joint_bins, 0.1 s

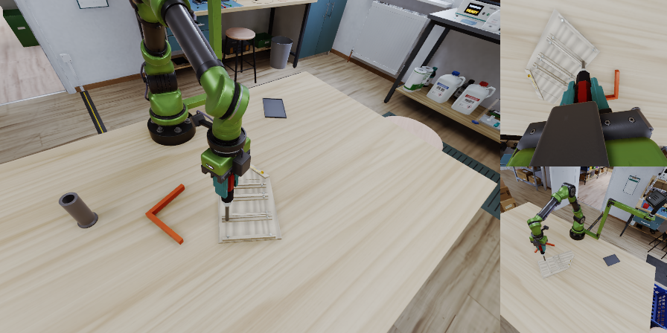R joints 13 24 10 90 -27 79 -43, 443 -38 173, 0 0 -100, 34 -94 0, 28. Camera 703 -203 584, -50 44 -74, 59 80 8

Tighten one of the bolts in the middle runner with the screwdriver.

128 128 128 128 128 128 128 0
